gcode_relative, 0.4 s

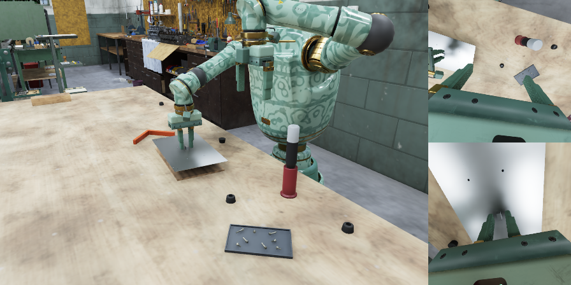R 545 42 818, 0 0 -100, 100 -9 0, 24. L 461 328 1058, 0 0 -100, 0 100 0, 110. Base. Camera 959 1029 1251, -44 -82 -37, -88 48 -2

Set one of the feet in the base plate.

T1 G91 G1 X-5.2 Y-25.4 Z28.0 A0.1 B-0.1 C-2.8 S42.4
